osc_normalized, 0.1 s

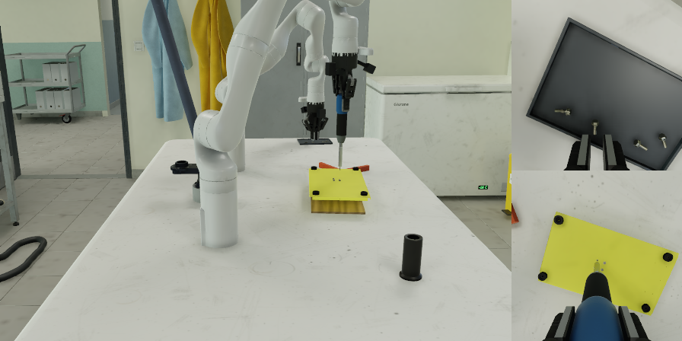R 412 14 1056, 0 0 -100, 24 -97 -1, 37. L 404 728 805, 0 0 -100, 86 50 0, 11. Camera 166 -1569 1303, -1 96 -28, 100 1 -1

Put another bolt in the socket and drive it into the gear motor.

[0.000, 0.000, 0.000, 0.000, 0.000, 0.000, 1.00, 0.000, 0.000, 0.000, 0.000, 0.000, 0.000, 0.75]
